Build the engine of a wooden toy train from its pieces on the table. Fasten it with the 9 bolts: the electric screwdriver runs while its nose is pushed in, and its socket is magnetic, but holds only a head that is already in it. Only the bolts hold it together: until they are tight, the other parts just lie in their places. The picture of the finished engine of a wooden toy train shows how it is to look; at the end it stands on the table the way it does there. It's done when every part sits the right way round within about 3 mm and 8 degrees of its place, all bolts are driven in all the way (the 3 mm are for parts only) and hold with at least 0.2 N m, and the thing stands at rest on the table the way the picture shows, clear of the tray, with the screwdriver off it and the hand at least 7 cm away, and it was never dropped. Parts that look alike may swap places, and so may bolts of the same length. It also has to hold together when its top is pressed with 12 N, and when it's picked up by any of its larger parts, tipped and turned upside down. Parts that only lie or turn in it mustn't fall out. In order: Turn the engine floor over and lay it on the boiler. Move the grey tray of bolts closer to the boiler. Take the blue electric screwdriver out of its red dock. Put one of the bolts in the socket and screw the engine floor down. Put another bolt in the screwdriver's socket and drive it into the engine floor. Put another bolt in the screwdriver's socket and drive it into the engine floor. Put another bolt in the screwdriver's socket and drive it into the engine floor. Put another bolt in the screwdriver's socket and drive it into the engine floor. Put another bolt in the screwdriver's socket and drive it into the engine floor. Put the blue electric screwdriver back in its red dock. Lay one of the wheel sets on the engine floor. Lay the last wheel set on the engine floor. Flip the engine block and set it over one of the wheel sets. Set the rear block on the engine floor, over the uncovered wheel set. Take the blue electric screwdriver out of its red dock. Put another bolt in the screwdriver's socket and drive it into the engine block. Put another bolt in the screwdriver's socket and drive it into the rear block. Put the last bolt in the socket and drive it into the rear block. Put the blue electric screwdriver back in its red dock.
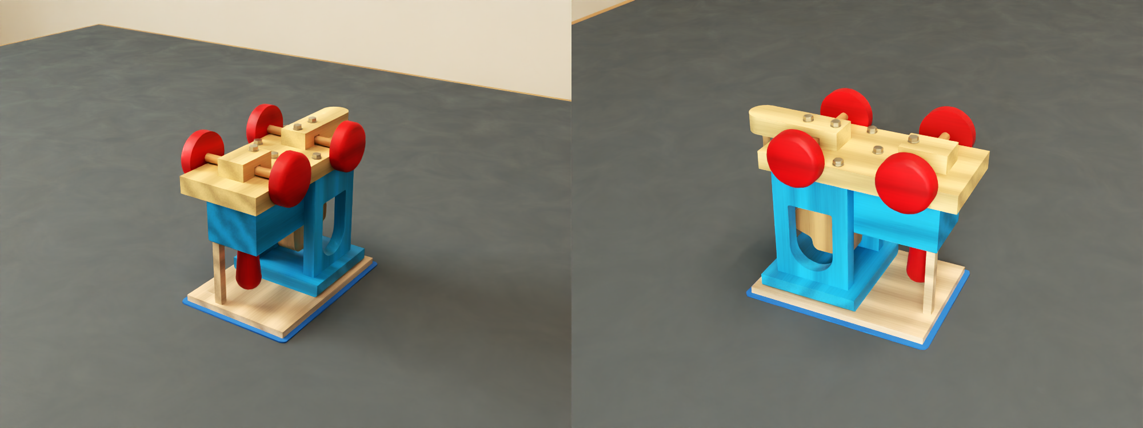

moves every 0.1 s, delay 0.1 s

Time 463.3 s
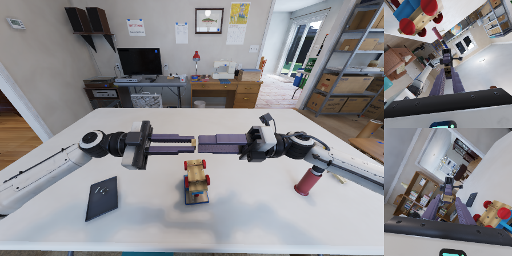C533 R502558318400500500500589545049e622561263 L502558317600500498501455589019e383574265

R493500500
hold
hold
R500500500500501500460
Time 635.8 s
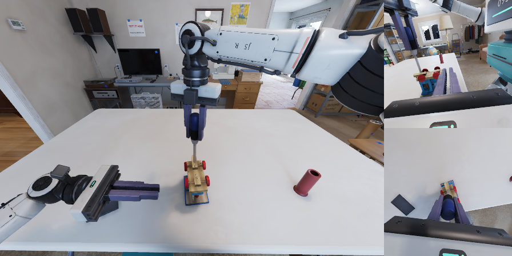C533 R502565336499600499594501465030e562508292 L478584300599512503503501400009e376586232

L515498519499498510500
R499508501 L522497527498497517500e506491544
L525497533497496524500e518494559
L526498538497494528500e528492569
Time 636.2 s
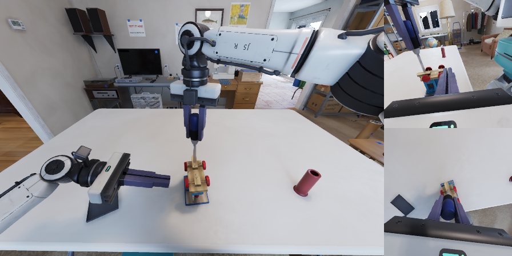C533 R502566336500600499594500465030e562508292 L487584310594535505506499400000e380584250

L527499540498493528500
L525502534499493524500
L524507523499495516500
L521512513499497509500
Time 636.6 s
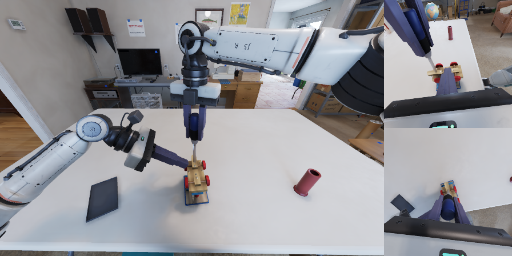C533 R501565336500600499594500465030e562508292 L498584324576564511514500401000e394576276

R499508500 L517515507500499504500
L511516504
L505517502
L502515501
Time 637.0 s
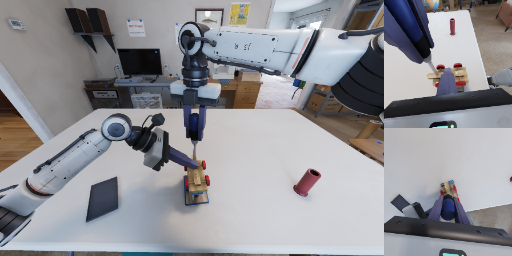C533 R501566336500600500594500465030e562508292 L503591326573567511515501401000e398578278

L501513500
L500511500
L500509500
R499508500 L500506500
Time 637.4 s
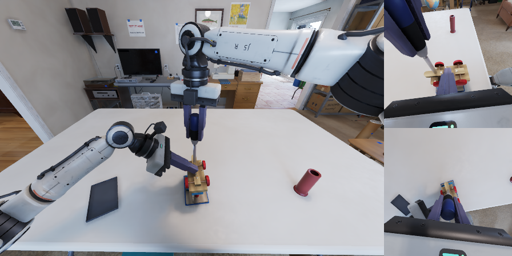C533 R501566336499600499594501465030e562508292 L503596325573567512515501401000e398580276

L500504501
L500503501
L500502501
hold
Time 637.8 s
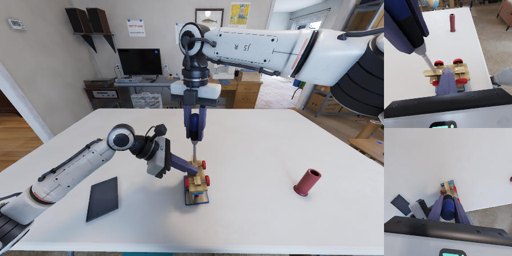C533 R501566336499600499594500465030e562508292 L503597325574567512515501401000e398581276

hold
L500501501
hold
R500507501
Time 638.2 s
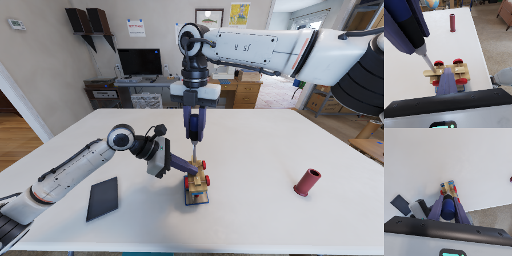C533 R501566336500600499594500465030e562508292 L503597326574567512515501401000e398581276

R500508500
hold
hold
hold
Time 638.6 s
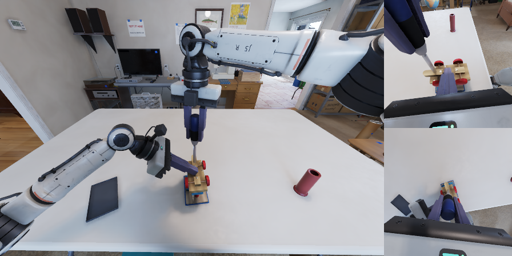C533 R501566336500600500594500465030e562508292 L503597326573567512515501401000e398581276

hold
hold
hold
hold
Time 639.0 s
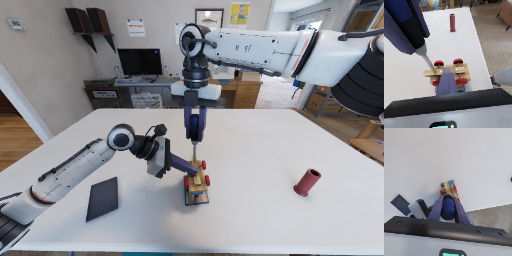C533 R501566336499600499594500466030e562508292 L503597326573567512515501401000e398581276

hold
hold
R499508500
hold
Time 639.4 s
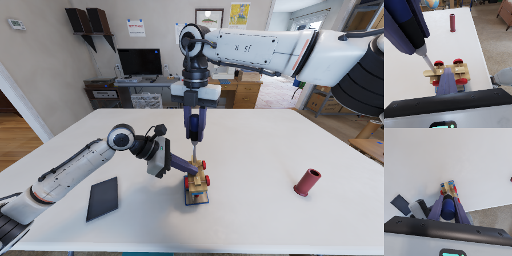C533 R501566336499600499594500465030e562508292 L503597326573567512515501401000e398581276

hold
hold
hold
hold
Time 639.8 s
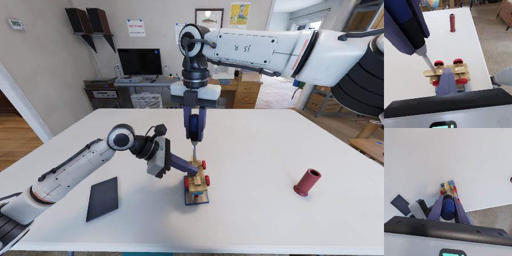C533 R501566336499600499594500465030e562508292 L503597326573567512515501401000e398581276

hold
Re502508504
hold
hold
hold
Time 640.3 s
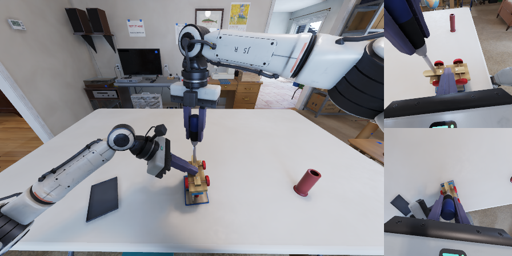C533 R501566336500600499594500465030e562510293 L503597326573567512515501401000e398581276

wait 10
R500509500
hold
hold
hold
hold
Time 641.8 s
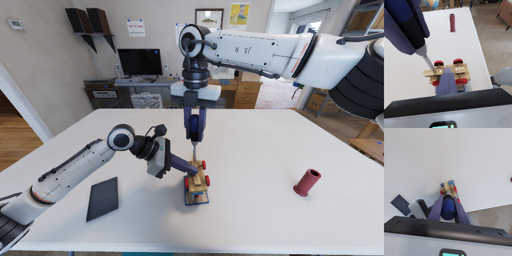C533 R501566336499600500594501465030e563510293 L503597326573567512515501401000e398581276

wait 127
R500508500
R500507500
R500504500
R499499500
R499492501
R499486501 L500499500
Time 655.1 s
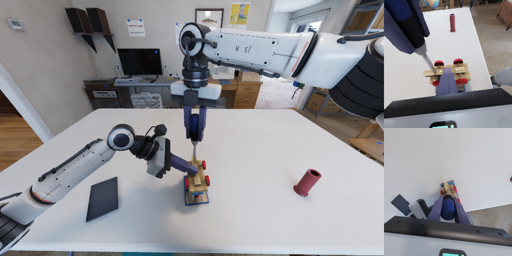C533 R501565336499600499594500465030e562509292 L503597325574567512515501401000e398581276

R499475501 L500496500
R501471500 L500491500
R506473499 L500486501
R514478497 L500484501501501501500
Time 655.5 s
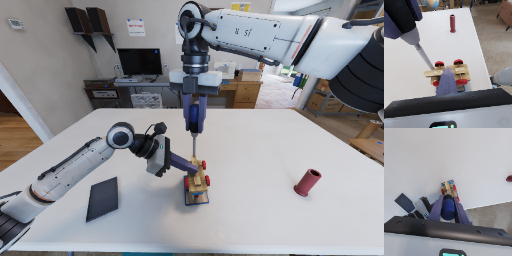C533 R502555336499600499594500465030e560505290 L503594325573567512515501401000e399579277

R527486496 L500485501504505504500
R538494495 L500487501507509507500
R545500495 L500489501510514511500
R547503495 L499491501513519515540
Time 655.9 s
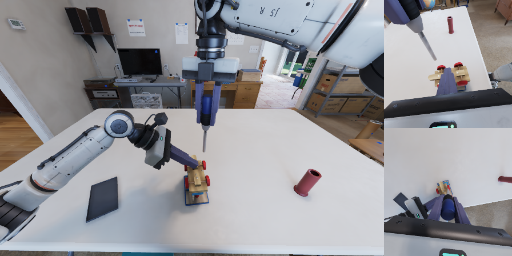C533 R515550334499600499594501465030e574503288 L503588326569572510505509401000e402573283

R548504495 L499492501514523517540
R548503494 L499492502513525517540
R548503494e538503485 L498494503512527517540
R549503495500500499500 L498496504511527516540
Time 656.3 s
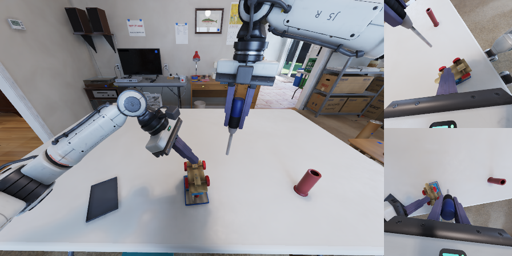C533 R536552331499600499594501465030e592506282 L503584327552585504466525410004e411560292

R550504495 L499498506509528515540
R551505494 L501500508508529515540
R550505495 L502501508507529515540
R548504496 L502501508505530515522e531469509
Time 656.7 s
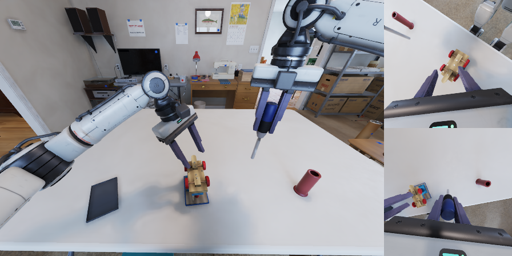C533 R558555329499600499594500465030e607510274 L503584329531595498426523437086e424550298

R548504496e524510480 L501501508503530514500e530463506
R549504495 L500500509502528513500e530468503
R549504494e523508479 L500503507501524510500
R548506494 L500509505500519508500e522489500
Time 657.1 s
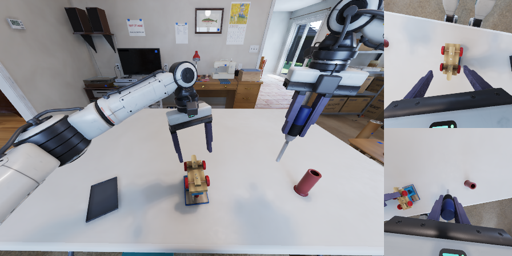C533 R579558327499600499594500465030e618516265 L503586333509599492403507476098e438540300

R548505495 L500512503500512505500
R545502495 L501508501501505502500e503494499
R542506495 L500508500
R536507497 L500503501500500500500
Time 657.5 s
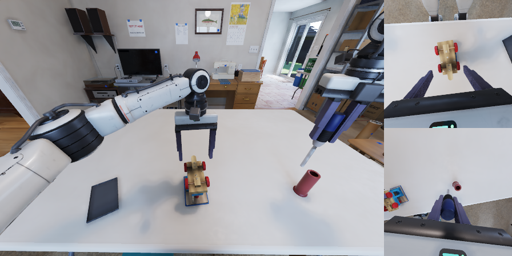C533 R600559325499600499594500465030e624519258 L503588334501600492400501491098e441535299

R523507497
R512508497
R504506499
hold
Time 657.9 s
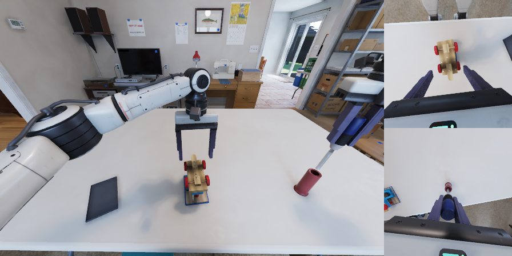C533 R609562324500600499594500465030e627522255 L503588334501600491400501492098e441535299

hold
hold
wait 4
R500500500
R500502499
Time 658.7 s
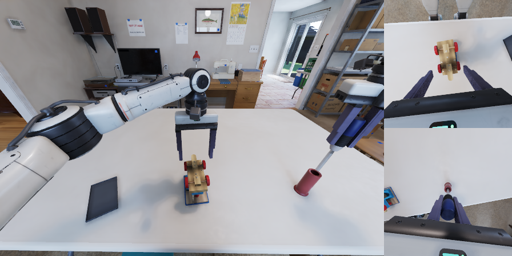C533 R609563324500600499594500465030e627522255 L503589334501600491400501491098e441535299

R500506499
R500510500
R500516500
R499523499e505506493
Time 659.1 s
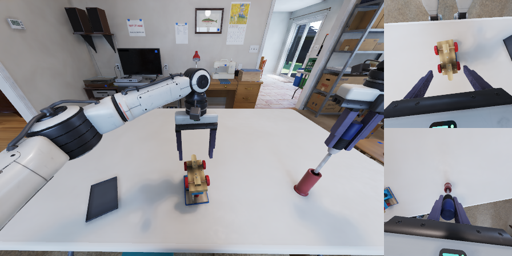C533 R609567324500600499594500465030e628524254 L503589334501600491400501491098e441535299

R499528499501500501500
R500530500
R501532500500500500500
R500532500
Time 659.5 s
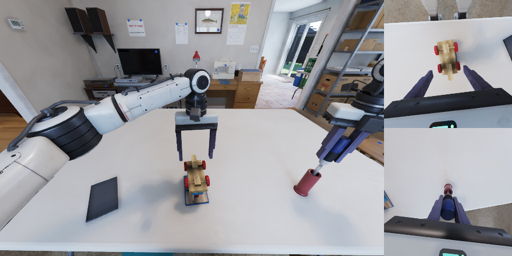C533 R609583323499600500594500465030e630528252 L503589334501600491400501491098e441535299

R499527500
R500520499
R500514499
R500509500
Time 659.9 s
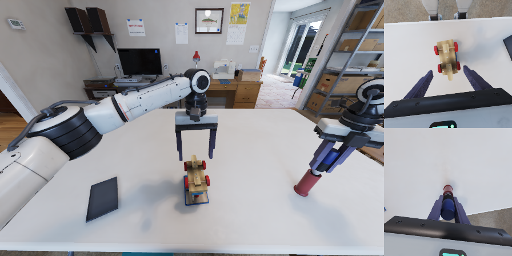C533 R609591323499600500594500465030e631531251 L503589334501600491400501491098e441535299

R500505500
hold
hold
R500500499
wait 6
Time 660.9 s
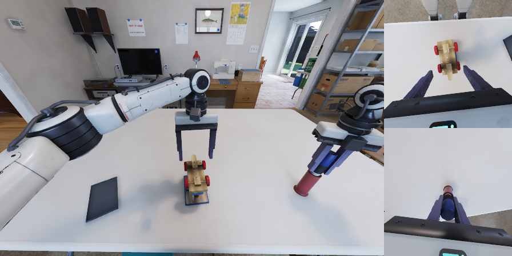C533 R609593323499600500594501465030e631532251 L503589334501600491400501491098e441535299

hold
R500501499500500500522
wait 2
R500501499499500500500
hold
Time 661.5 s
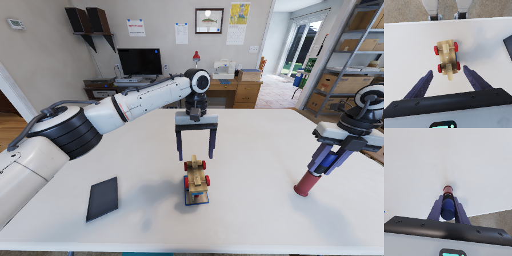C533 R609593323499600500594501465051e631532251 L503589334501600491400501491098e441535299

hold
hold
R500494501 L499501500
R500486501 L499504499
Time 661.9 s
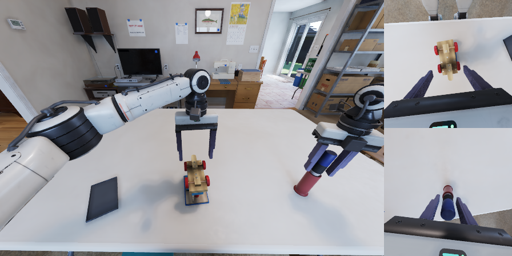C533 R609592323499600500594500465052e631532251 L503589334501600491400501492098e441535299

R499475500 L498508499500499500500
R500465500 L497511499
R501459500e495484504 L497512499
R501458500 L498512499
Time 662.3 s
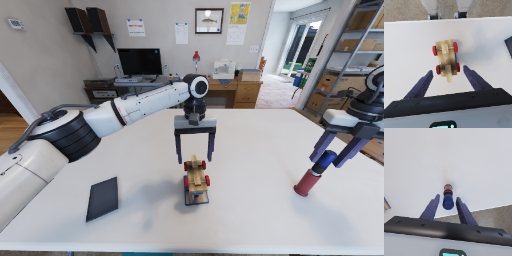C533 R609578323499600500594501465052e629527252 L502593333501600491400501491098e439538300

R501464500 L499512499500499500500
R500476500 L500511499
R500487500 L501509499
L501507499
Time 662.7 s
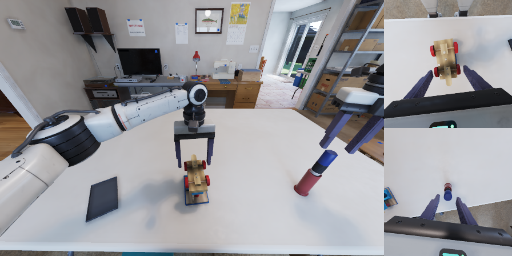C533 R609566323499600500594501465052e628523254 L502598333502600491401501490098e438541300

L500504500
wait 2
L500500500500500500460
L500500500500500500460
L500500500500500500460
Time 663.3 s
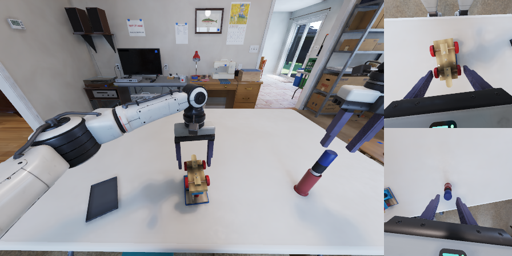C533 R609566323499600500594501465052e628523254 L502599333502600491401501490098e438541300

hold
hold
L500500500500500500490
L500500500500500500490
L500500500500500500490
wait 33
L500500500501500500500
